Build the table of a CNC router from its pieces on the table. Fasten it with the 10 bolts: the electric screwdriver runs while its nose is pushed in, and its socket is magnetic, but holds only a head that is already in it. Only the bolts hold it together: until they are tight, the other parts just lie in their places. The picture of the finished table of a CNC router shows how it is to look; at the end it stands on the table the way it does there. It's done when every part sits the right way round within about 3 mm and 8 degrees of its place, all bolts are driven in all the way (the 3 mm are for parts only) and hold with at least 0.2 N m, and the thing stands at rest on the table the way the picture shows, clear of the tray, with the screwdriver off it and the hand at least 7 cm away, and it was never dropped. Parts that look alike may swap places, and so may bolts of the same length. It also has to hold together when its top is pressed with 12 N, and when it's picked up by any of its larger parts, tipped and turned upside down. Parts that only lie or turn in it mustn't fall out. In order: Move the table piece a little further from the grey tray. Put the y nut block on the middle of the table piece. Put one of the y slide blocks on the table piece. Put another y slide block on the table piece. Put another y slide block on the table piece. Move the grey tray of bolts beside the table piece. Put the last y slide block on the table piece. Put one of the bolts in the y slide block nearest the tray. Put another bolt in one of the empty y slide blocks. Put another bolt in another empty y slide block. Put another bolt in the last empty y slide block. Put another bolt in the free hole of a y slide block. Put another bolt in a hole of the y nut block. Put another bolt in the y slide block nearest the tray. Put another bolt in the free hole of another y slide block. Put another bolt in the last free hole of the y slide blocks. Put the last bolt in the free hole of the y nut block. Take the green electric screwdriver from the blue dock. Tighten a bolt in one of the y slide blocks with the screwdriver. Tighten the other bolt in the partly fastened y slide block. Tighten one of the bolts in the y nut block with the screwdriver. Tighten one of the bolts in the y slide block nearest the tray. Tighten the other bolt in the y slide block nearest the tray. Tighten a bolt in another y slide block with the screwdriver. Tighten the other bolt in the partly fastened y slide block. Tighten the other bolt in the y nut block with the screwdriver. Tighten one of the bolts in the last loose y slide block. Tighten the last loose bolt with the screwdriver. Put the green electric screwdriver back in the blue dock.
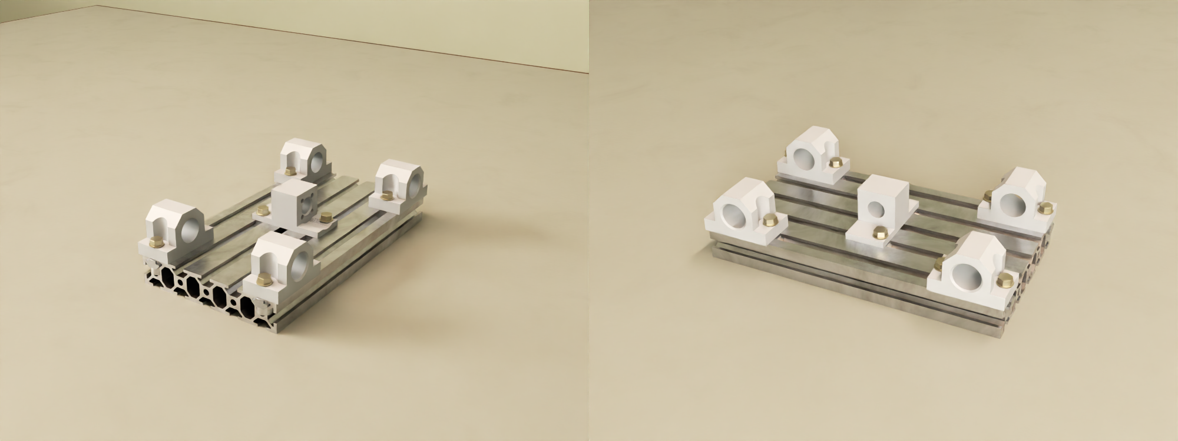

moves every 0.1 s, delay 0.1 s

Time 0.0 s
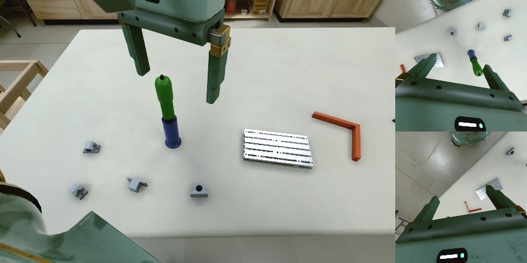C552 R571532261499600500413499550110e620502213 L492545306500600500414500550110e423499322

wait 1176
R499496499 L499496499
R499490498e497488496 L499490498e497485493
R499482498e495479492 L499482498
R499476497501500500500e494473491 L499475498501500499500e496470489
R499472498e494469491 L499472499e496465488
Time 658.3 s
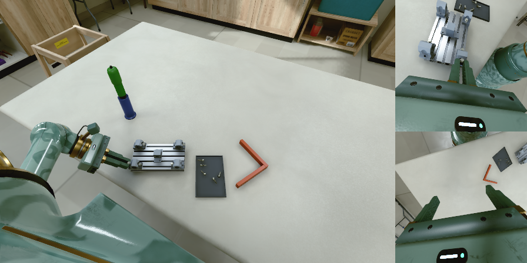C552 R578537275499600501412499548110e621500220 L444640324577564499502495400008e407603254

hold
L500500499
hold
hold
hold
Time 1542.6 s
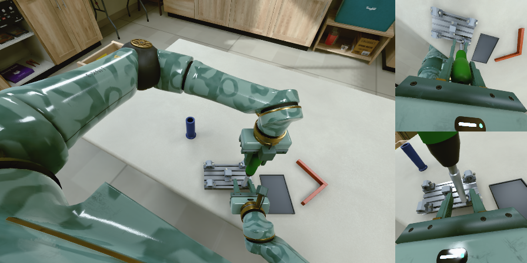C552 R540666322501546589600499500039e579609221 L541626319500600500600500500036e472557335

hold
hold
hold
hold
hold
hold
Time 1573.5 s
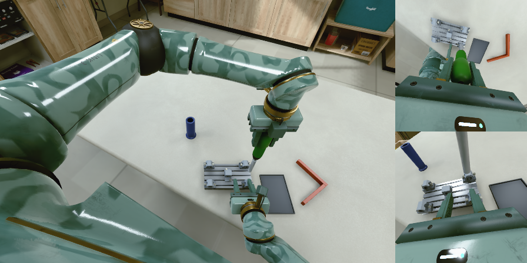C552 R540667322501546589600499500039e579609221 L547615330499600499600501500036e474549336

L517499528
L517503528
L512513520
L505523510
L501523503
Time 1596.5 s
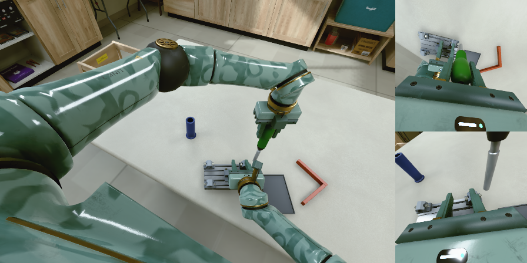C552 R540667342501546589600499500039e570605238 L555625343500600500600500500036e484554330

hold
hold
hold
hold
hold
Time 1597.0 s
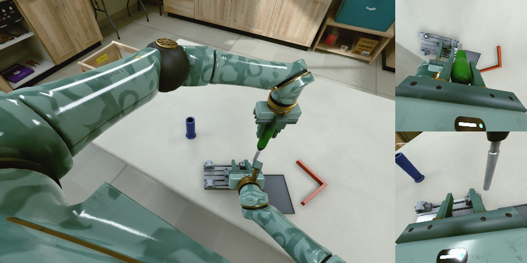C552 R540667342501546589600499500039e570605238 L555625343500600500600500500036e484554330

hold
hold
hold
hold
hold
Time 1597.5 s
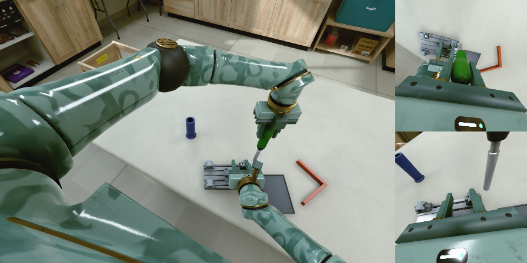C552 R540667342501546589600499500039e570605238 L555625343500600500600500500036e484554330

hold
hold
hold
hold
hold
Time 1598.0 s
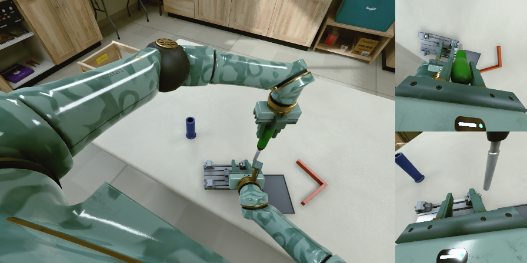C552 R540667342501546589600499500039e570605238 L555625343500600500600500500036e484554330

hold
hold
hold
hold
hold
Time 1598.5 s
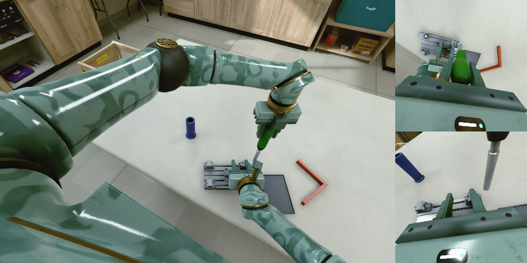C552 R540667342501546589600499500039e570605238 L555625343500600500600500500036e484554330

L498499499
L495501499
L493503499
L492504499
L493505499
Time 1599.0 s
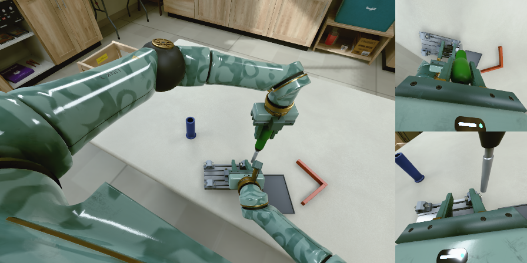C552 R540667342501546589600499500039e570605238 L553627343500600500600500500036e482555331

L497505499
L499504499
L500502499
L500500500
hold
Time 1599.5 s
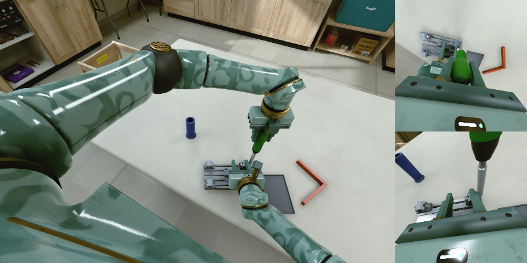C552 R540667342501546589600499500039e570605238 L551629342500600500600500500036e481556331

hold
hold
hold
hold
hold
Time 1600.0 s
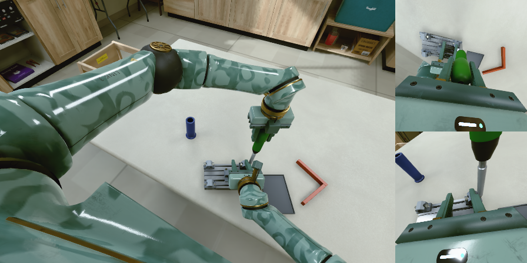C552 R540667342501546589600499500039e570605238 L551629343500600500600500500036e481556331

hold
hold
hold
hold
hold
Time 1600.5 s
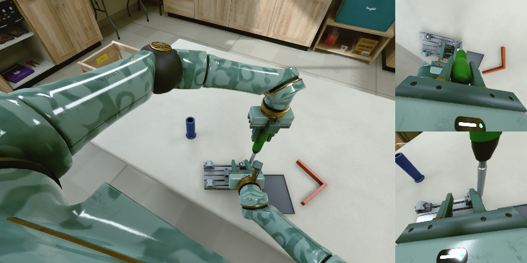C552 R540667342501546589600499500039e570605238 L551629343500600500600500500036e481556331

hold
hold
hold
hold
hold
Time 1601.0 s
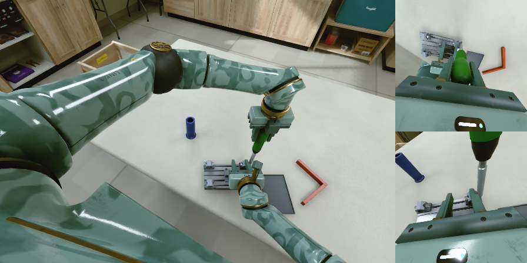C552 R540667342501546589600499500039e570605238 L551629343500600500600500500036e481556331

hold
hold
hold
L500500499
hold
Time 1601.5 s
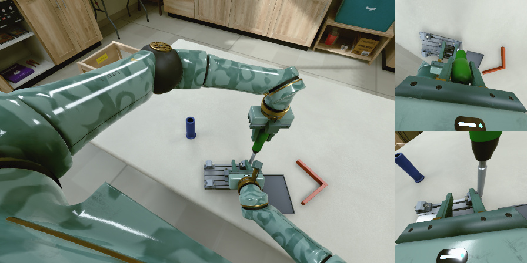C552 R540667342501546589600499500039e570605238 L551629342500600500600500500036e481556331

L501500499
L500501499
hold
L499501499
hold
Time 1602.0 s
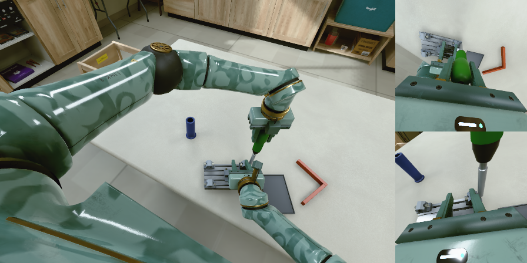C552 R540667342501546589600499500039e570605238 L551630342501600501600499500036e481557331

hold
L499502499
hold
L498502499
L498502500
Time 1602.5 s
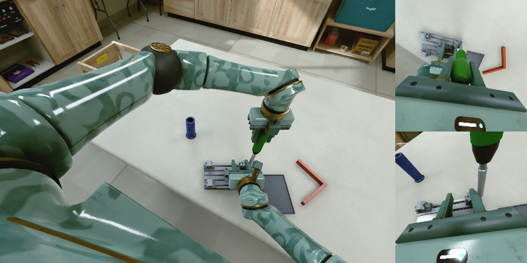C552 R540667342501546589600499500039e570605238 L551630342501600501600499500036e481557331

hold
hold
hold
L499503499
L499504500
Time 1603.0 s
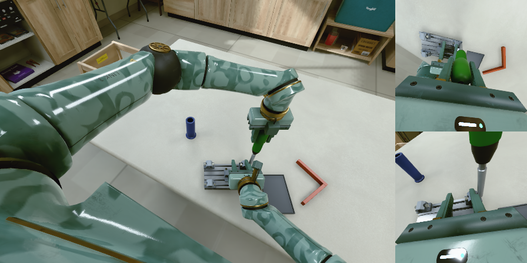C552 R540667342501546589600499500039e570605238 L551630342501600501600499500036e480557332

L499504500
hold
hold
hold
hold
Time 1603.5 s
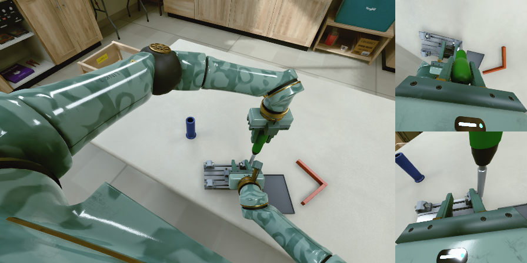C552 R540667342501546589600499500039e570605238 L551630342501600500600499500036e481557332

L499502501
L499502501
hold
hold
hold
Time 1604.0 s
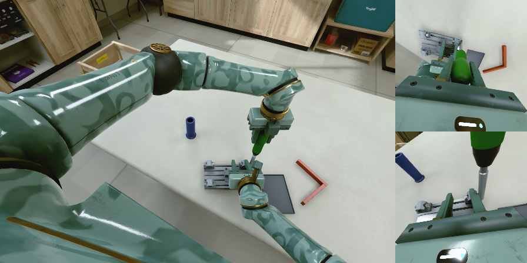C552 R540667342501546589600499500039e570605238 L551630342501600499600499500035e481557332

hold
hold
hold
hold
hold
